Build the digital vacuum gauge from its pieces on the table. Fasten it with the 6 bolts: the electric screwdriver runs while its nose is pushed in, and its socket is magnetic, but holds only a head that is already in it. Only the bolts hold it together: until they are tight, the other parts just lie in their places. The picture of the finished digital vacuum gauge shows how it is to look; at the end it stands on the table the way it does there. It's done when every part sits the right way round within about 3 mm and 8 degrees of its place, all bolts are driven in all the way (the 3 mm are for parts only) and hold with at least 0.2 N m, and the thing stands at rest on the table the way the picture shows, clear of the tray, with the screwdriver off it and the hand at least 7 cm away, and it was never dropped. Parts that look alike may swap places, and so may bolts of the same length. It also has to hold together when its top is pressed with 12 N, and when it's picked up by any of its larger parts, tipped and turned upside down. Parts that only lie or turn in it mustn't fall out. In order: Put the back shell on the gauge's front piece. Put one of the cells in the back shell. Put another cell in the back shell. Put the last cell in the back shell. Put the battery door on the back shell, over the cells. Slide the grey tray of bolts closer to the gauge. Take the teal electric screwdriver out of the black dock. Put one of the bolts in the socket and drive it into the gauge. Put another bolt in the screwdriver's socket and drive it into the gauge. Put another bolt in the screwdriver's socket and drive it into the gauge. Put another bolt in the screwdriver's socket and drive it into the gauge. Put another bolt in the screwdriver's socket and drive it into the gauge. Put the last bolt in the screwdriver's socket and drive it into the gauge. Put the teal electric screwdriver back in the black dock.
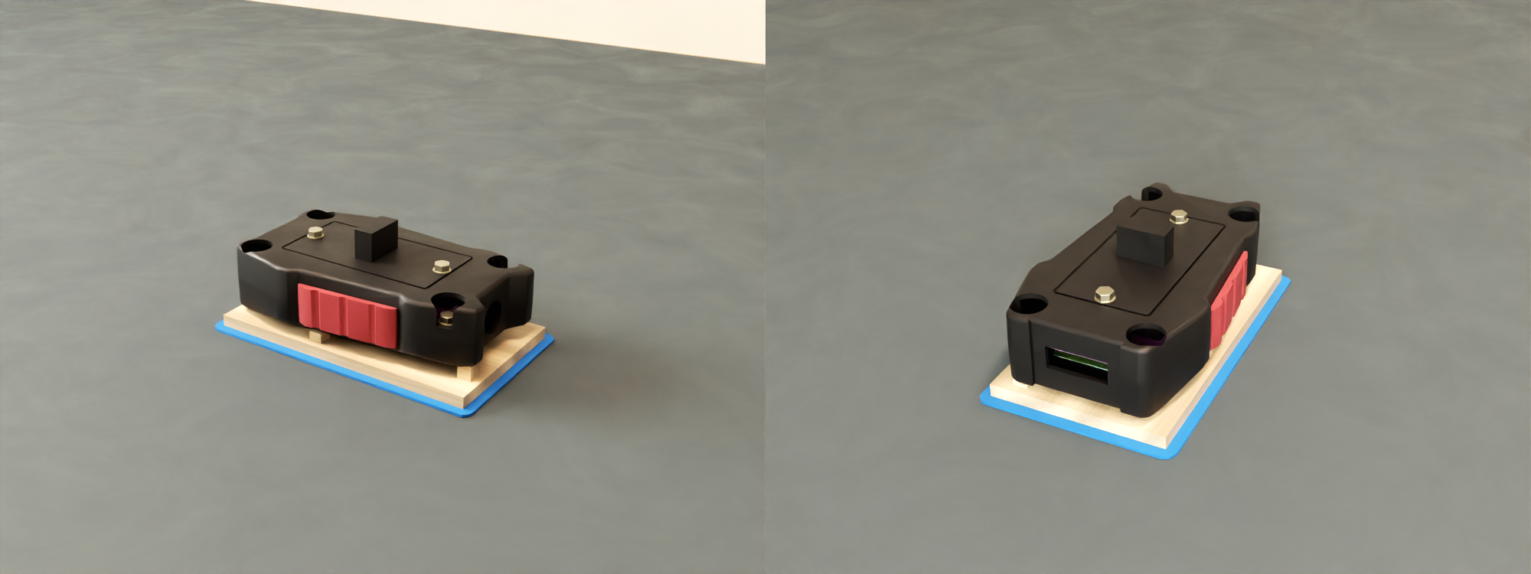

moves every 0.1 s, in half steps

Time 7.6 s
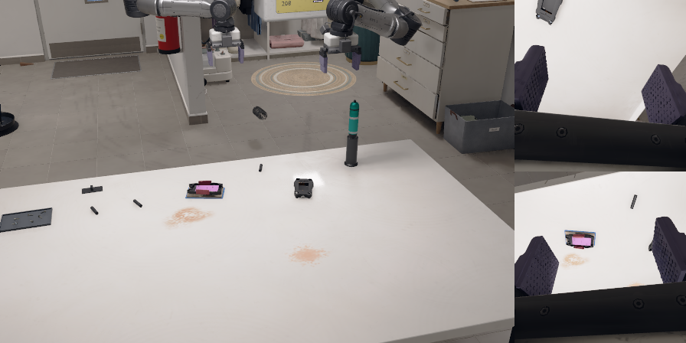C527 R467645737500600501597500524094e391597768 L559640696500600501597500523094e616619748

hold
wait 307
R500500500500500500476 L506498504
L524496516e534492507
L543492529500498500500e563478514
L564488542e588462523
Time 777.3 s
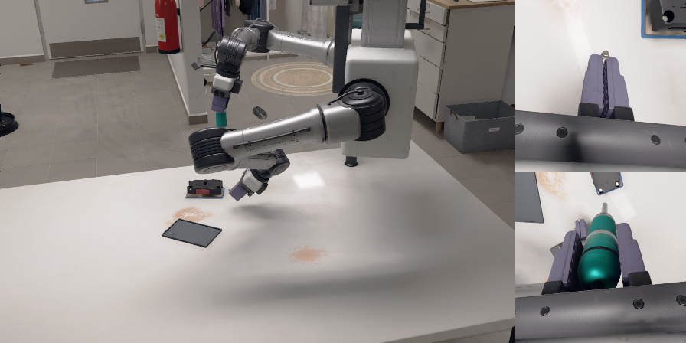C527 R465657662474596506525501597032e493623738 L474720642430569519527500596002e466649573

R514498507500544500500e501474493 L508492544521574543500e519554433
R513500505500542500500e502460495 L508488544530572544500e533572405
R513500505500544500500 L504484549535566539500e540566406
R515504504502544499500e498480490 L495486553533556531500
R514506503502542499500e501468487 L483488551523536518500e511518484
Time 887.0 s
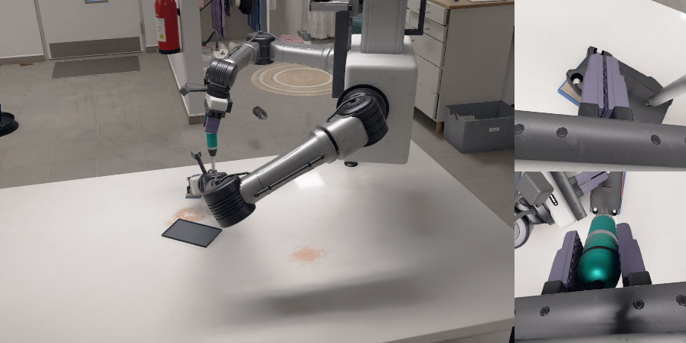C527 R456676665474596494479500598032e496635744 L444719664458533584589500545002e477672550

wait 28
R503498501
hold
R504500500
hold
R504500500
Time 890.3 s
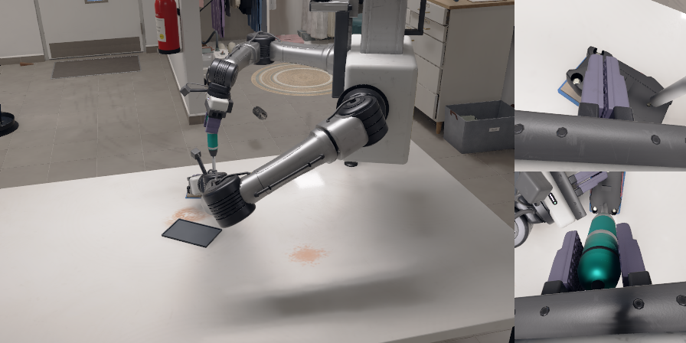C527 R457676665473596494479500598032e496635744 L444719664458533584589500545002e477672550

hold
R504500500
hold
hold
R503500501
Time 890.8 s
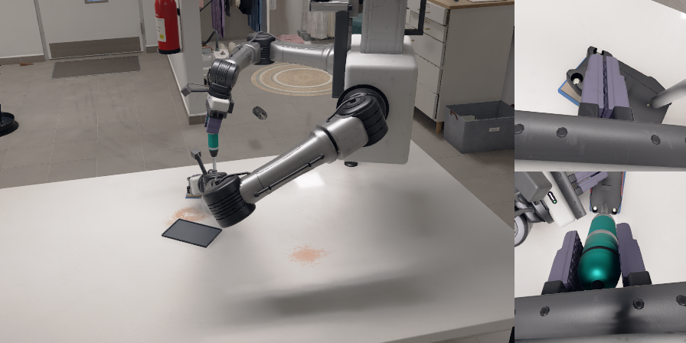C527 R457676665473596494479501598032e496635745 L444719664458533584589500545002e477672550

hold
R500500500
R497500499
R497502499
hold
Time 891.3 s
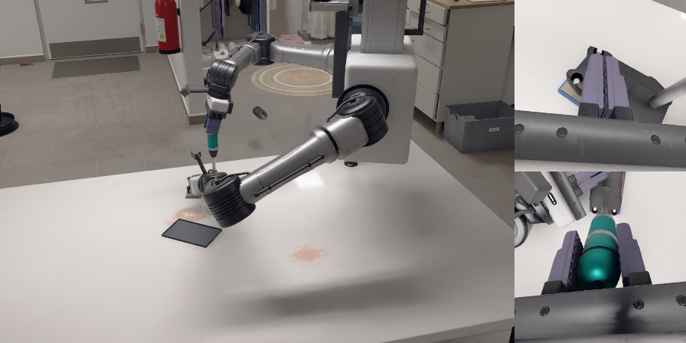C527 R457676665474596494479500598032e496636744 L444719664458533584589500545002e477672550

hold
hold
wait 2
Re498536496
hold
hold
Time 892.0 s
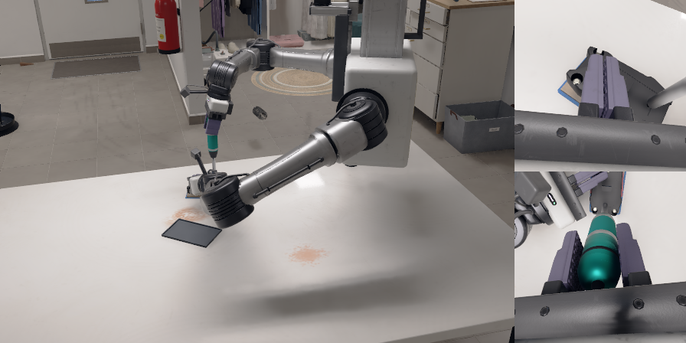C527 R457676665473596494479500598032e496641744 L444719663458533584589500545001e476673550

hold
hold
hold
hold
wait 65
R502504499
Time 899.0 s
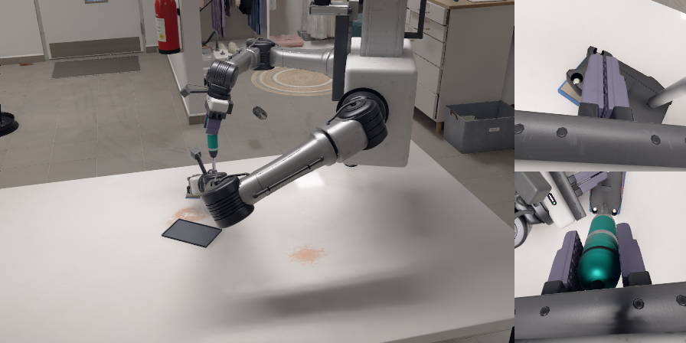C527 R457677665474596494479500598032e496640744 L444719664458533584589500545002e476672550

R502508499
R502512499
R501512502
R501512502
hold
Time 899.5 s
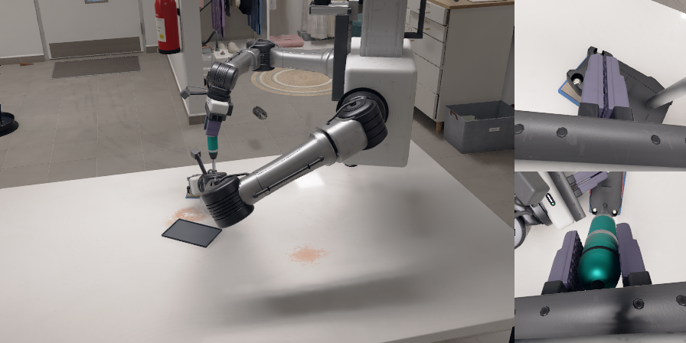C527 R456678665474596494479501598032e496641744 L444719664458533584589500545002e476672550

R502508499
hold
R502510499
hold
hold
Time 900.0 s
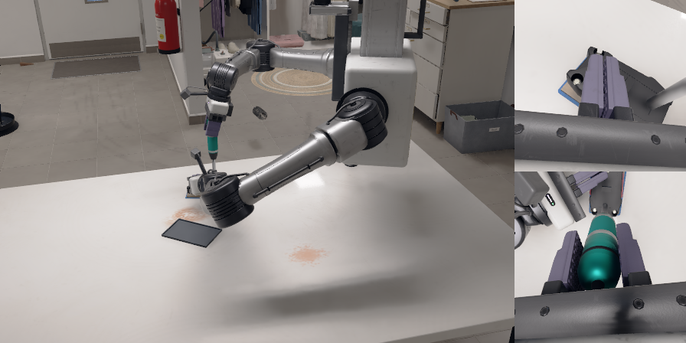C527 R456678665474596494479501598032e496642744 L444719664458533584589500545002e476672550

R502510499
hold
hold
hold
hold
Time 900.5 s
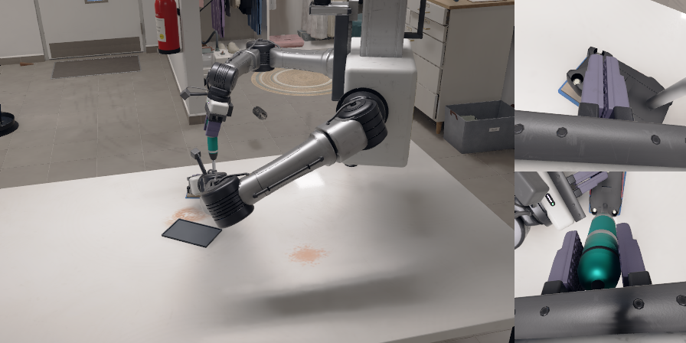C527 R456679665474596494479500598032e496642744 L444719664458533584589500545002e476672550

hold
hold
Re502530499
hold
R503510501
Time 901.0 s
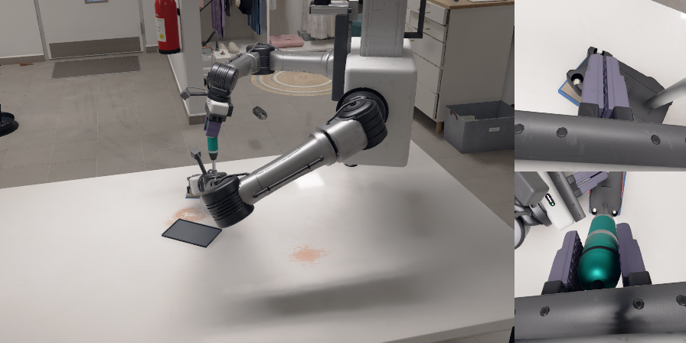C527 R456679665473596494479500598032e496645744 L444719664458533584589500545001e476672550

hold
hold
R500510500
hold
hold
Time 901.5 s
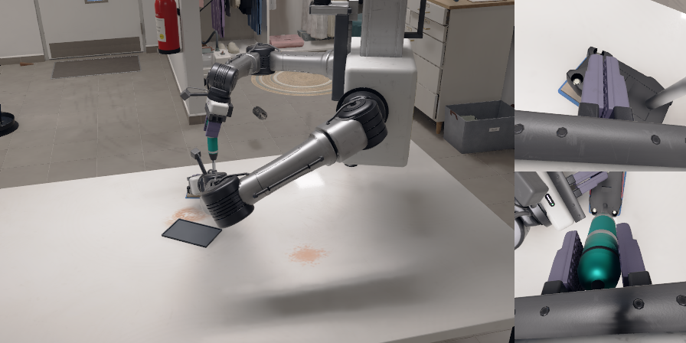C527 R456679665474596494479501598032e496645744 L444719664458533584589500545002e476672550

hold
R502510499
hold
hold
hold
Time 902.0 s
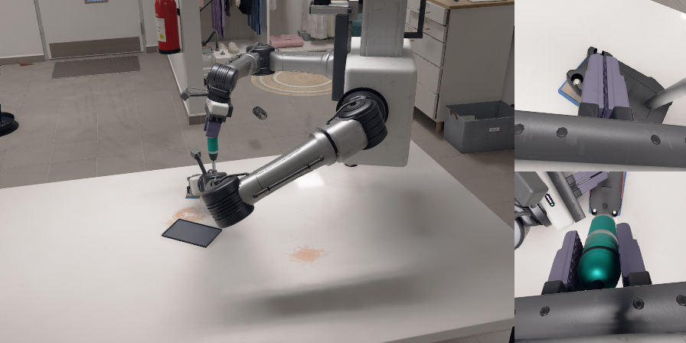C527 R456679665474596494479500598032e496645744 L444719664458533584589500545002e476672550

R503510501
hold
hold
hold
R502510499
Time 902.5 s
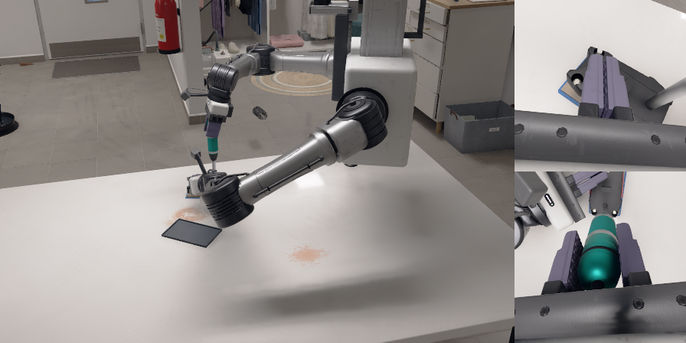C527 R456679665473596494479501598032e496645744 L444719664458533584589500545002e476672550

hold
hold
hold
hold
R502512499
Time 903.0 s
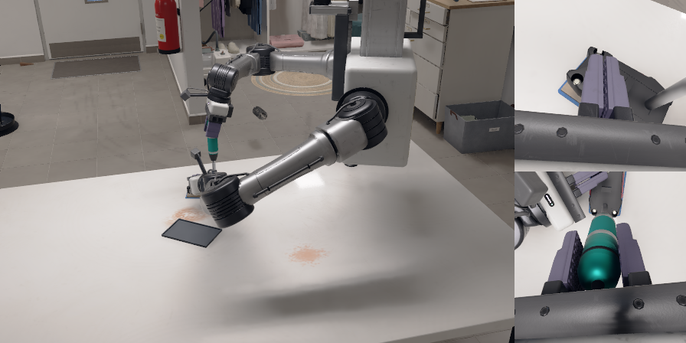C527 R456679665474596494479500598032e496645744 L444719664458533584589500545002e476672550

hold
hold
hold
hold
R503510501
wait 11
R502508499
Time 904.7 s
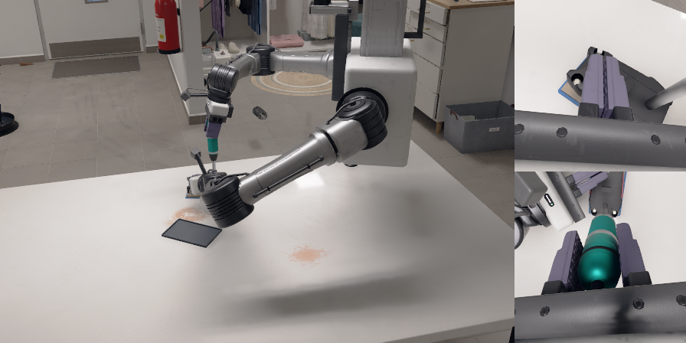C527 R457679665473596494479501598032e496645744 L444719664458533584589500545002e476672550

R502504499
R504500498
R504496500
R503492501
R503486501
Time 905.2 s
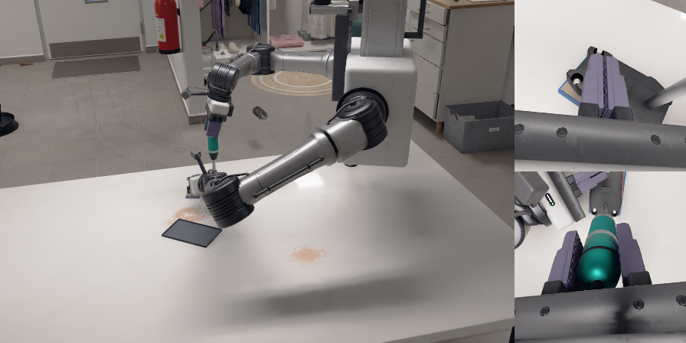C527 R457678665473596494479500598032e496645744 L444719664458533584589500545001e476672550

R502474499
R499462498
R497452499 L503506497
R497432499 L509492485
R498418501 L517478469
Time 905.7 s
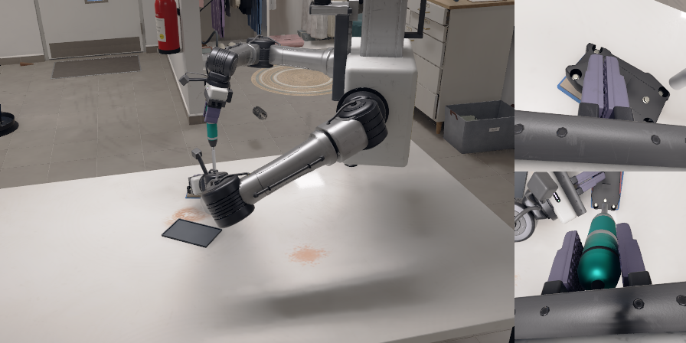C527 R457665665474596494479500598032e495639743 L445718662458534584589500545002e476671549

R500424500 L526468445500500500500
R503444501 L534470424500500500540
R504472500 L539472415500500500540
R502490499 L539466420500500500540
L527442442500500500540
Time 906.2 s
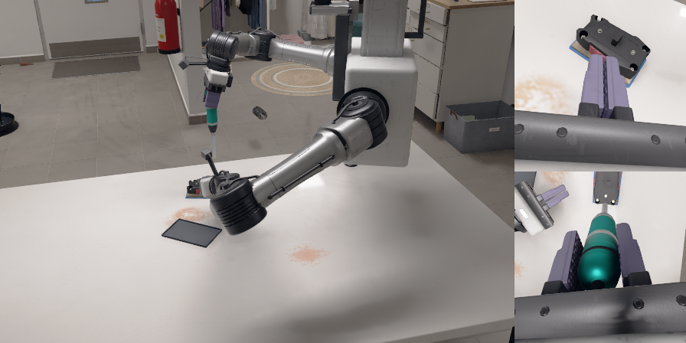C527 R457655665474596494479500598032e495632742 L455708642457534584589500545005e483664530

R498498501 L512416467500500500540
L503402488500502500540
L501398497500502500532
L502396499
L501400497
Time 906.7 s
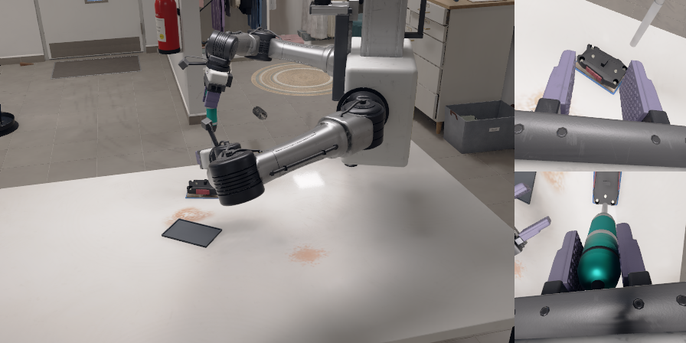C527 R457655665474596494479500598032e495632742 L456682639458534584589500545050e483642523

L501422497
L500446500
L501472502
hold
hold
hold
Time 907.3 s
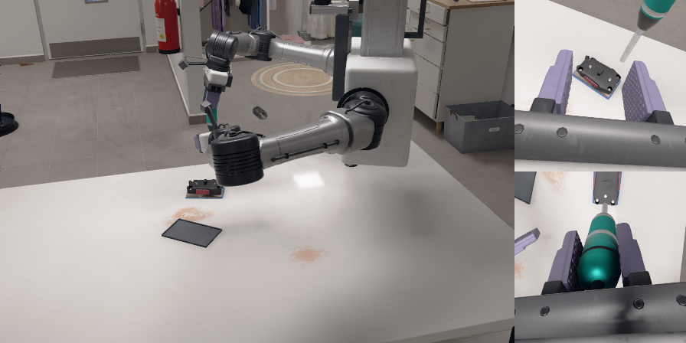C527 R457655665474596494479500598032e495632742 L456672639458534584589500545050e484631522

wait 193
R501498502
R510496509
R520494515
R524496520
R522496521
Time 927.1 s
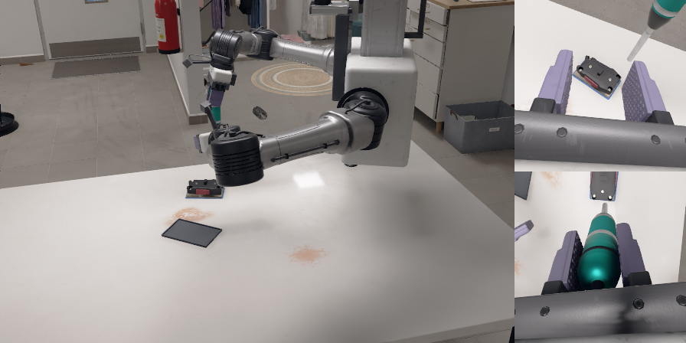C527 R460655668473596494479500598032e497632745 L456672639458534584589500545050e484631522

R513498514
R505498507
hold
hold
hold
hold
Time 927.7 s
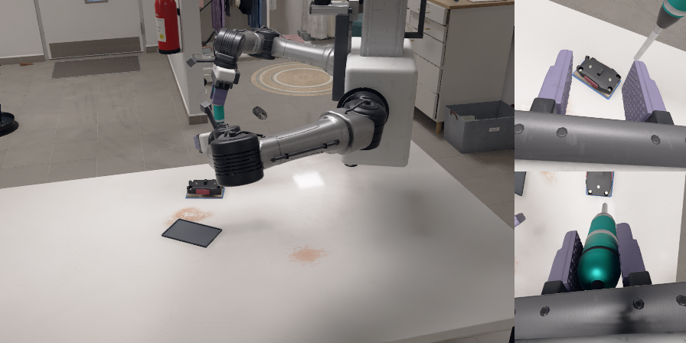C527 R462655670474596494479500598032e498632747 L456672639458534584589500545050e484631522

hold
B500499502
B501498506
R500498500 B502497511
B502495517
B502492522
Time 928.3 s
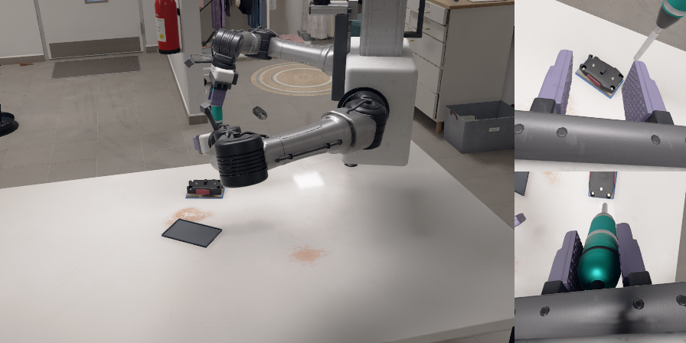C527 R461655668474596493476500597032e495632746 L456672636455534583588500547050e487631521

B504490527
B505488531
B505486536
B505483541
B505480546
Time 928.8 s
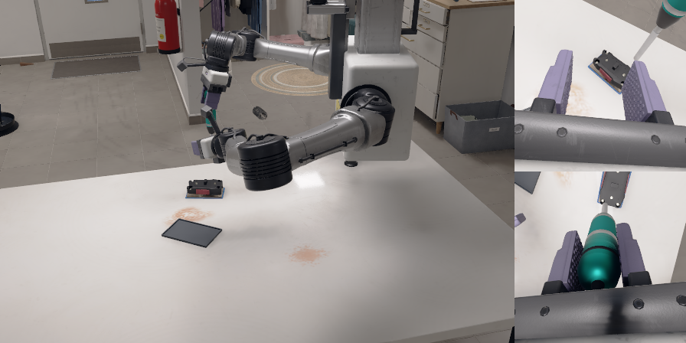C527 R456655660475596490465500594032e480632742 L455672628445534577581500558050e501631518

B506477551
B506474555
B505470558
B504466562
B503462565
